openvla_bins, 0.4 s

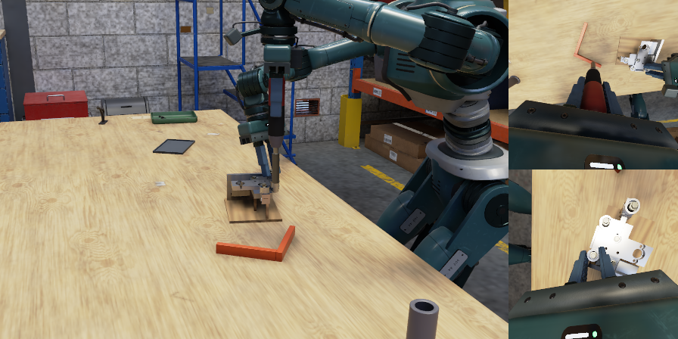R 40 2 1362, 20 98 5, -77 19 -61, 21. L 42 -116 1092, -1 95 31, 6 -31 95, 31. Base. Camera 1267, 1 -95 -31

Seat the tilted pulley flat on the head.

128 128 128 128 128 128 0 128 128 128 128 128 128 0 128 128 128
